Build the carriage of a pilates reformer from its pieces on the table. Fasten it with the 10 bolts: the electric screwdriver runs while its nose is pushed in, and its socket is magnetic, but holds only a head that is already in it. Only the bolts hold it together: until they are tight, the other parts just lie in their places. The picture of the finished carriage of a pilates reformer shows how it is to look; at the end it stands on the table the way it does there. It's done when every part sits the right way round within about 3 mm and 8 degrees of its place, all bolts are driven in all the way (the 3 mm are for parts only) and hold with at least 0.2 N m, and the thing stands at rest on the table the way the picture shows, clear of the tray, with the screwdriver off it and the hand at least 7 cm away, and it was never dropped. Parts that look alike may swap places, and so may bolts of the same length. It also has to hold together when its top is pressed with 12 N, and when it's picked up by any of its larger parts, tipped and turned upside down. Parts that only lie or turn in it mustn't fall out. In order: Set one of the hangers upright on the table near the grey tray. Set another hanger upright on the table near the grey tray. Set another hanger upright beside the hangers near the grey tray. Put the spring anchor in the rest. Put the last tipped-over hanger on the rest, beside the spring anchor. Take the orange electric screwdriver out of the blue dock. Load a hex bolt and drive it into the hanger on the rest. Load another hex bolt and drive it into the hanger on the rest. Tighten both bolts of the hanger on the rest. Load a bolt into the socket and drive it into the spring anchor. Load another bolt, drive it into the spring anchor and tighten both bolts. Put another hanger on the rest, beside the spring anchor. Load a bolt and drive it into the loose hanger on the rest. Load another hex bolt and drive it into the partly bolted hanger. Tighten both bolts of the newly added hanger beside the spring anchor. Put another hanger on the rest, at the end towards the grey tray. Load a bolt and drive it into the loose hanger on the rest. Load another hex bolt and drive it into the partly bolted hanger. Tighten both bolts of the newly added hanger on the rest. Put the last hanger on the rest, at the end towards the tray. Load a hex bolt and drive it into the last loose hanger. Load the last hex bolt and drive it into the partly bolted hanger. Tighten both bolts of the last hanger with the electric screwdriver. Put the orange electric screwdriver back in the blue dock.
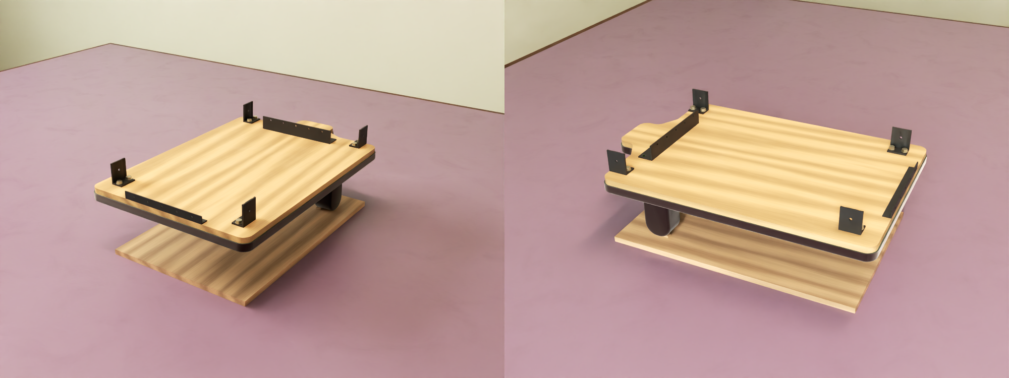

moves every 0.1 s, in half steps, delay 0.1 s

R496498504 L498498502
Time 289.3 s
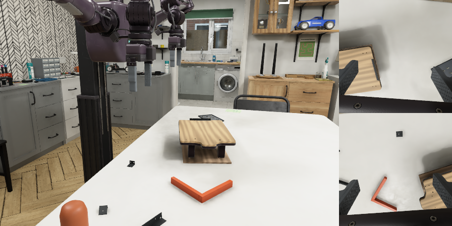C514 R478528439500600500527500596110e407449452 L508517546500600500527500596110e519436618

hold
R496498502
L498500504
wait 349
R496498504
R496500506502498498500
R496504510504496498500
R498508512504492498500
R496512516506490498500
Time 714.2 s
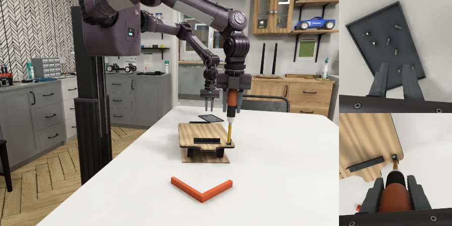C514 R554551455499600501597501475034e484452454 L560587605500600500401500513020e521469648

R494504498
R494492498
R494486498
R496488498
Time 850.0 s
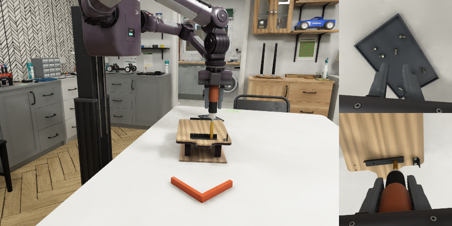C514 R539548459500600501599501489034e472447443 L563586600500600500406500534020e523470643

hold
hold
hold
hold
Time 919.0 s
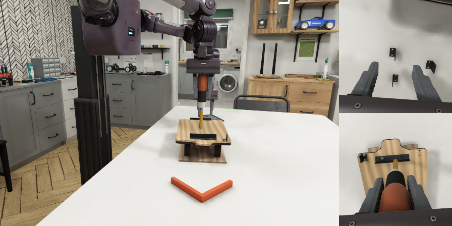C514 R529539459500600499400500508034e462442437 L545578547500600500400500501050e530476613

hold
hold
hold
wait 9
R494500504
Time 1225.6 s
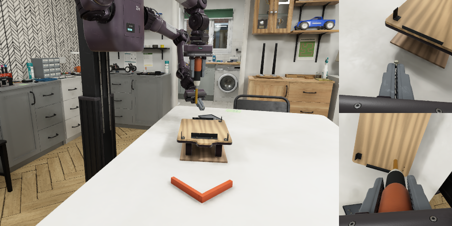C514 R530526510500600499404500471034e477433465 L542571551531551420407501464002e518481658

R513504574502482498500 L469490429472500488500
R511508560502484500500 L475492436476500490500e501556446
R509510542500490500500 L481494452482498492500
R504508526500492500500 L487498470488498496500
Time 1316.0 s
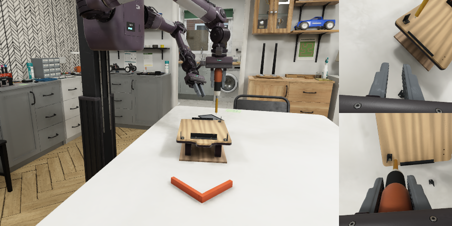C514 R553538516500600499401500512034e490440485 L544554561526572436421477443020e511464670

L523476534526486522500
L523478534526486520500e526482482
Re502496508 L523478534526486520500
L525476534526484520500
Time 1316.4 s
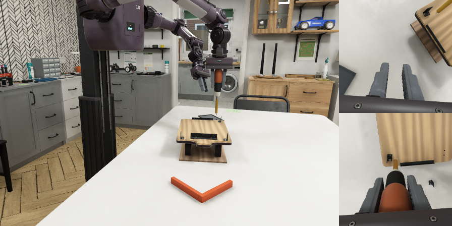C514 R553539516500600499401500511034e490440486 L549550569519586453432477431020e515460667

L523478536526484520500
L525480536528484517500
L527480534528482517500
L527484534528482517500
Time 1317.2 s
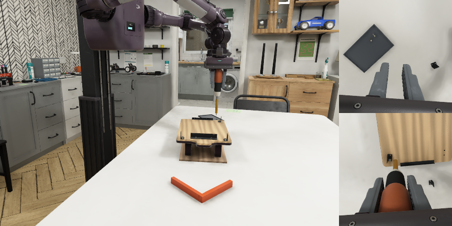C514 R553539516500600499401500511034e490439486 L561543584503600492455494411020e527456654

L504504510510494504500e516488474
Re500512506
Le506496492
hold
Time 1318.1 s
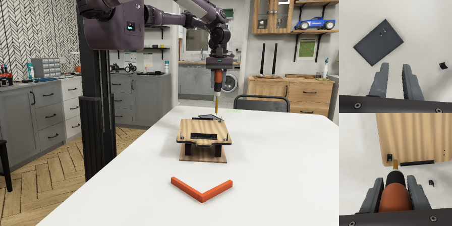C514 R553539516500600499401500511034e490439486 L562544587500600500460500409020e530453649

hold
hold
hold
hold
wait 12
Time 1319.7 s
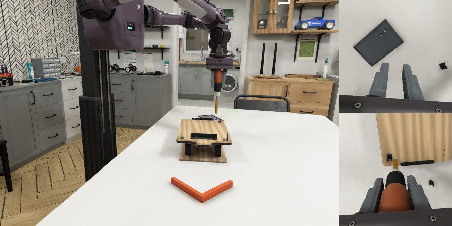C514 R553539516500600499401500511034e490439486 L562544587500600500460500409020e530453649

hold
hold
hold
hold
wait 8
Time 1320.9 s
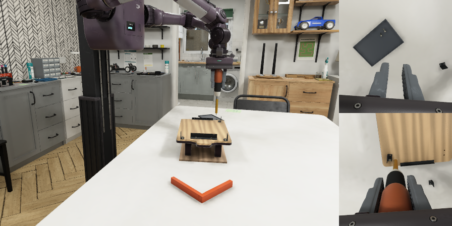C514 R553539516500600499401500511034e490439486 L562544587500600500460500409020e530453649

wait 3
R498498498
R502500496
R506506492
R508512490
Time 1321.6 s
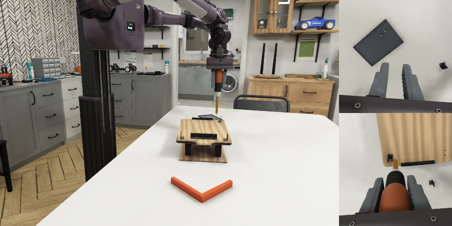C514 R554539515500600499401500511034e491440487 L562544587500600500460500409020e530453649

R508514490
R506514494
R500514498
R498512498
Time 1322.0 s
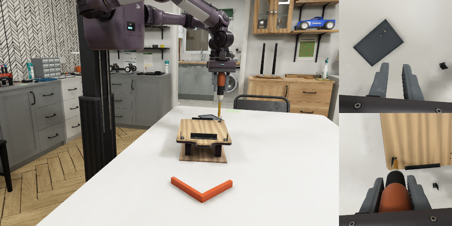C514 R556543514500600499401500511034e492443488 L562544587500600500460500409020e530453649

R498506498 L496498500
R496502498
hold
hold
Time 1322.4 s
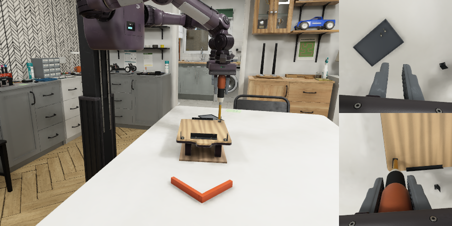C514 R557545514500600499401500511034e492444488 L562544587500600500460500409020e530453649

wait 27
R496498500
R498502500
R496504498
R494502498
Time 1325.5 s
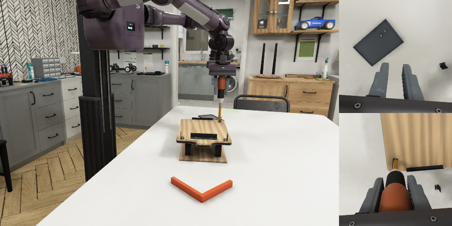C514 R557546514500600499401500511034e492445489 L562544587500600500460500409020e530453649

R494500500
R496498500
hold
hold
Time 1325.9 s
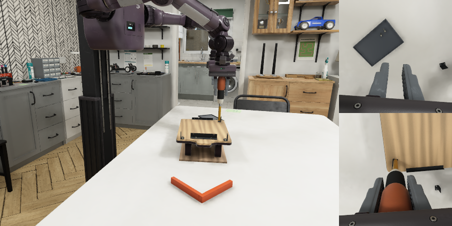C514 R557547514500600499401500511034e492445489 L562544587500600500460500409020e530453649

hold
hold
hold
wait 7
R498496498
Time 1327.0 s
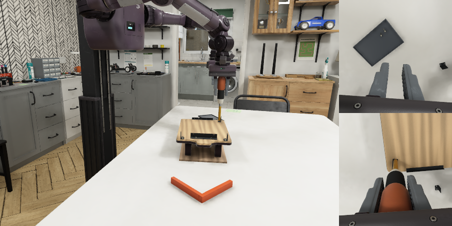C514 R557547514500600499401500511034e492445489 L562544587500600500460500409020e530453649

hold
R498498498
R498498500
hold
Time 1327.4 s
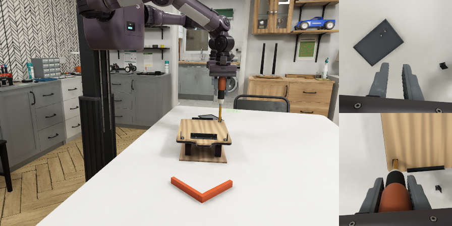C514 R557547514500600499401500511034e492446489 L562544587500600500460500409020e530453649

hold
hold
hold
hold
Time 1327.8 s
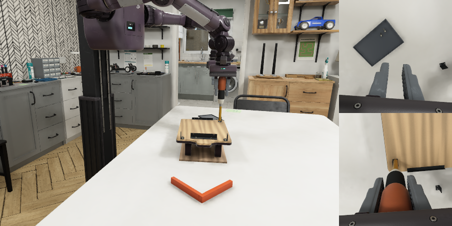C514 R557547514500600499401500511034e492446489 L562544587500600500460500409020e530453649

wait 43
R494500498
R494502498
hold
R496500500
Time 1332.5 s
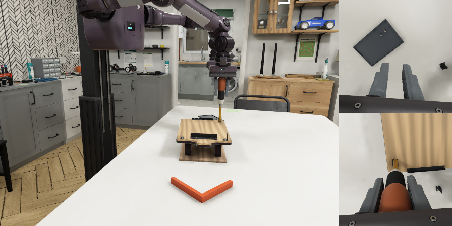C514 R557547514500600499401500511034e492446489 L562544587500600500460500409020e530453649

hold
hold
hold
hold
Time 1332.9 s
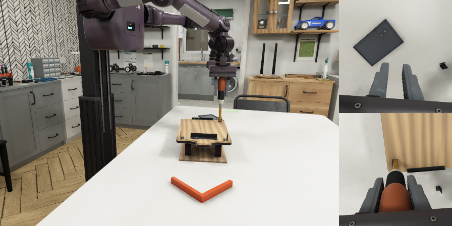C514 R557547514500600499401500511034e492446489 L562544587500600500460500409020e530453649

hold
hold
hold
hold
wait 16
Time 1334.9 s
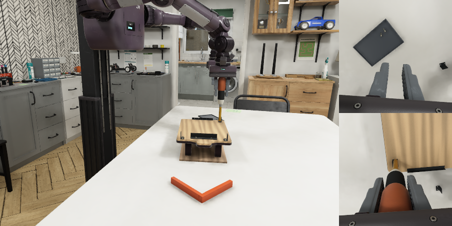C514 R557547514500600499401500511034e492446489 L562544587500600500460500409020e530453649

hold
R496500498
R496502498
R496506498
R496510498
R496510500
R496510500
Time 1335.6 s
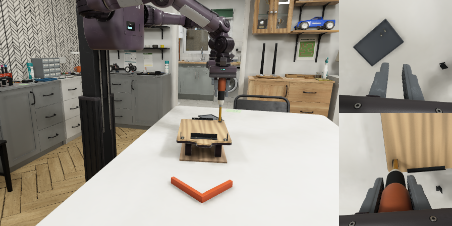C514 R557548514500600499401500511034e492447489 L562544587500600500460500409020e530453649

R496510500
R496510498500488500500
R496508498502458500500e502512506
R496508498502432500500e502514504 Le502502496
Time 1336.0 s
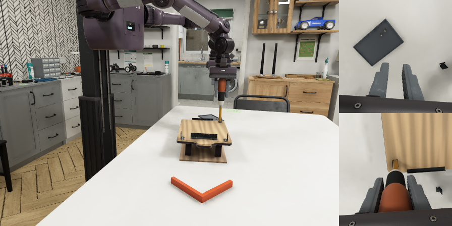C514 R557549514500600499400500503034e493447490 L562544587500600500460500409020e530452649

R496510500500420500500
R496510500500416500500e500512504
R496510500500416500500e500518500 Le502500496
R496508498502418498500
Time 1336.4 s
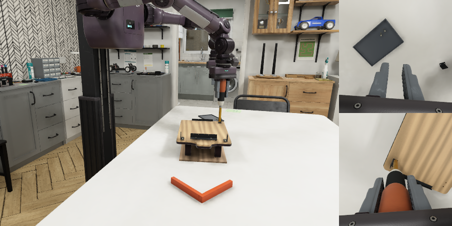C514 R557549514500600499412499453034e493448491 L562544587500600500460500409020e530454649

R496508498502418500500e502506504
R496508498500418500500e504514504
R496508500500418500500
R496508500500416500500e502510506
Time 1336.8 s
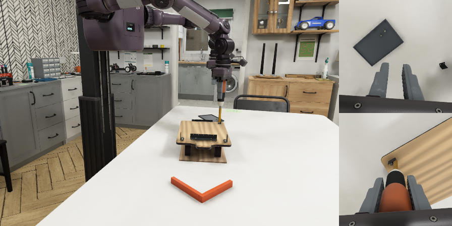C514 R557549514500600499462499408034e493448490 L562544587500600500460500409020e530452649

R496508500500416500500e502516500
R496508498502418500500
R496508498502418500500e502506504
R496508498500418498500e502512502
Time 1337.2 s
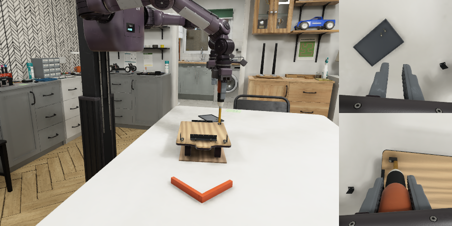C514 R557550514499600499516500401034e493448491 L562544587500600500460500409020e530453649

R496508500500418498500 Le502502496
R496508500502416500500e502510506
R496506500502416500500e502512504 Le502506498
R496506500500418500500e502508504
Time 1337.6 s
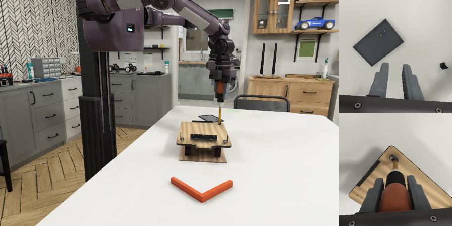C514 R557550514500600500576500435034e493448490 L562544587500600500460500409020e530453649

R496508498500418500500 Le502504496
R496506498502418500500e502508502
R496510498500418498500
R496512498500428498500
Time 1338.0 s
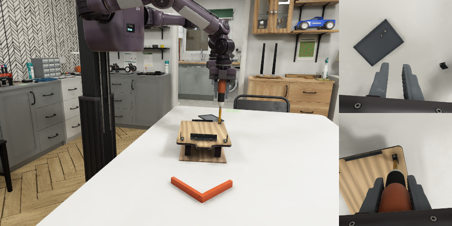C514 R557550514499600500600501491034e493447491 L562544587500600500460500409020e530453649

R496510498502458498500
hold
R498508498500498500500
R498508500
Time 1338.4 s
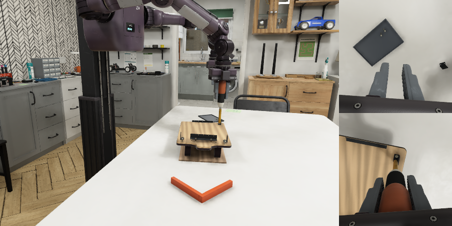C514 R557551514499600500599501517034e493446491 L562544587500600500460500409020e530453649

R496508500
hold
hold
R496504498
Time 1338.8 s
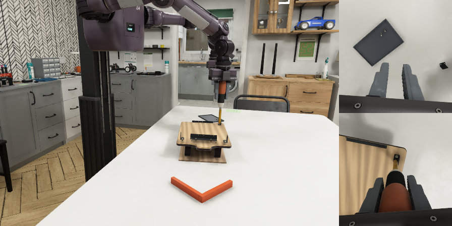C514 R557551514499600499599501517034e493446492 L562544587500600500460500409020e530453649

R496494498
R496484498
R498486500
R498488500
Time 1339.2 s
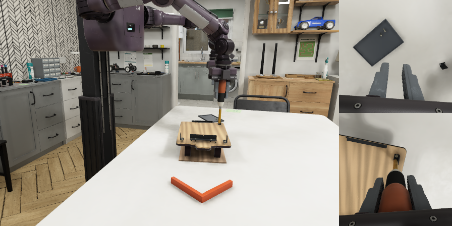C514 R557549514499600500598501517034e492445491 L562544587500600500460500409020e530453649

hold
R498492500
hold
R498494500
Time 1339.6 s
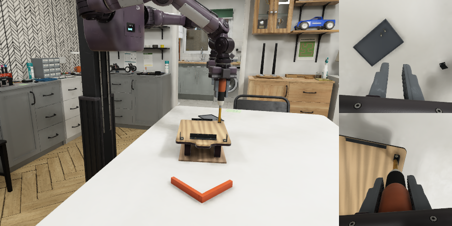C514 R557548514499600499599501517034e492445491 L562544587500600500460500409020e530453649

hold
hold
hold
hold
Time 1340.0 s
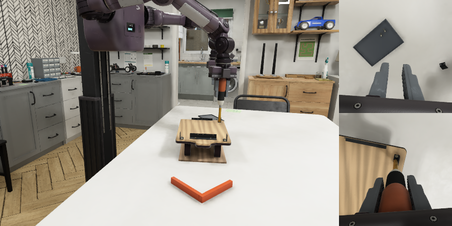C514 R557548514499600499599501517034e492444491 L562544587500600500460500409020e530453649

hold
hold
hold
hold
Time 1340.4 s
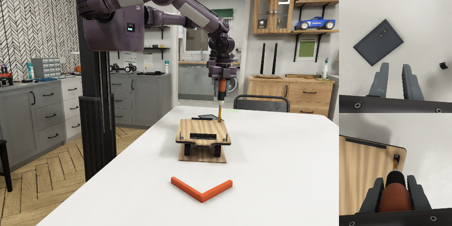C514 R557548514499600499599502517034e492444491 L562544587500600500460500409020e530453649

hold
hold
hold
hold
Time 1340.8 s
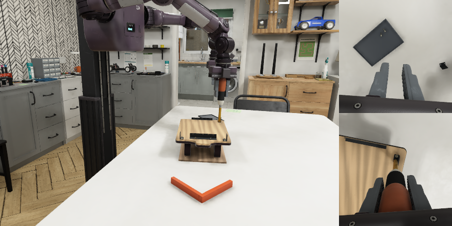C514 R557548514499600499599502517034e492444491 L562544587500600500460500409020e530453649

hold
R496496500502524496500
R496496498502568496500
R496496496502598498500
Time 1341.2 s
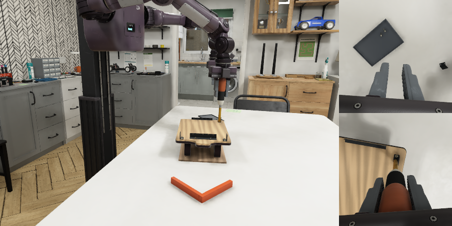C514 R557548514499600499600501503034e492446490 L562544587500600500460500409020e530453649

R496496496502606498500
R496496498500606500500
R496496498500608500500
R496496498500608500500
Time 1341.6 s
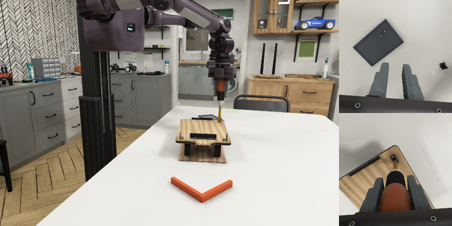C514 R557548514500600500578500438034e492450487 L562544587500600500460500409020e530453649

R494496498500606500500
R494496498500606500500e500518502
R494496496500608500500e502506506 Le504504494
R494496498500606500500e502502510
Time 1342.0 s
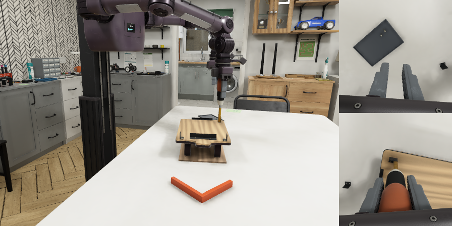C514 R557548513500600500498500400034e491455485 L562545587500600500460500409020e529454650

R494496498500606500500e504500512 Le504496492
R494498500500606500500e504502512
R494496498500608500500e504500512 Le502506496
R494496500498608500500e504504510
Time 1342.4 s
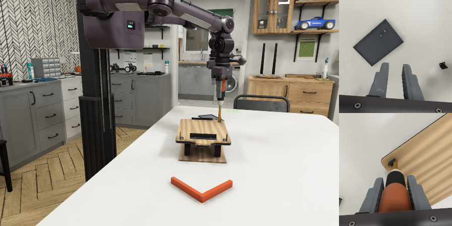C514 R557548513500600500433500426034e491455485 L562544587500600500460500409020e530454649

R494496498500608500500e504504510 Le504496494
R494496500500606500500e504502510
R494498500502606500500e504500510 Le504494494
R494496500500608500500e502502508
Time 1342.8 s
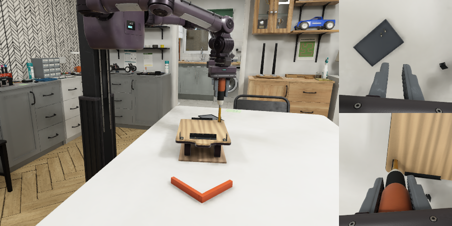C514 R557548513500600499400500509034e492455486 L562545587500600500460500409020e530454650

R494496500500608500500e502500508 Le504494492
R494494500500606500500e502500508
R494496498500608500500e502504508
R496496498500608500500e502504508
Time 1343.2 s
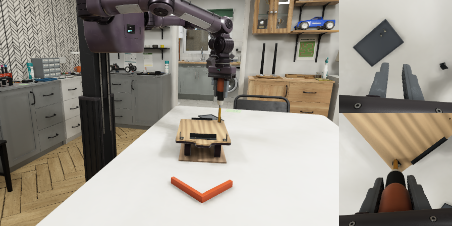C514 R556548513499600499431500572034e492455486 L562544587500600500460500409020e530453649

R494496500500608500500e502502508
R494496500500608500500e502508506 Le504500494
R496496500500606500500e502506508
R496496498500582500500 Le506498492
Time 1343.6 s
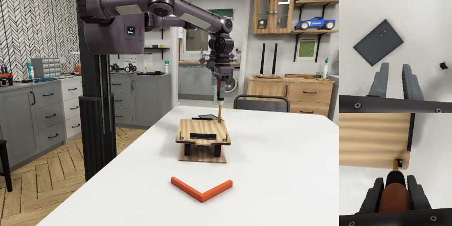C514 R556548513499600499516501599034e491455485 L562544587500600500460500409020e529454650

R494496500500540500500
R496506500
R496516498
hold
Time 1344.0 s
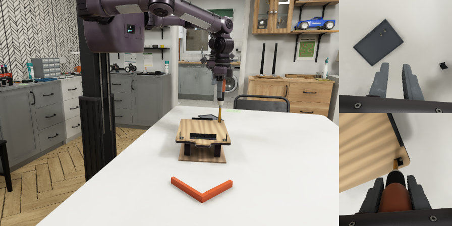C514 R556548514499600500543501591034e492455486 L562544587500600500460500409020e530453649

R496498498
R496490498
R496492498
R496492498
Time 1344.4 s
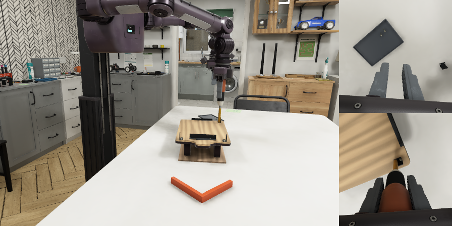C514 R556548514499600500542501591034e492456486 L562544587500600500460500409020e530453649

R496490498
R496490498500492498500
R496490498500480498500
R496490498
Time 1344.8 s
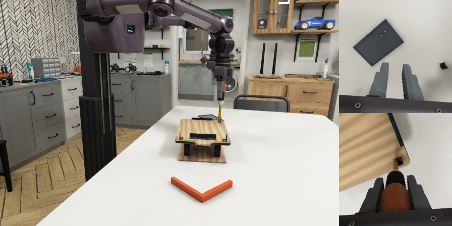C514 R556548513499600500538500592034e491455485 L562544587500600500460500409020e530453649

R496490500500508500500
R498492500500520500500
R496492500
hold
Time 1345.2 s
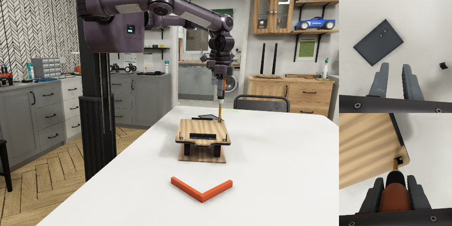C514 R556546513499600500542501591034e491455485 L562544587500600500460500409020e530453649

R496494500
hold
hold
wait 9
R496492498
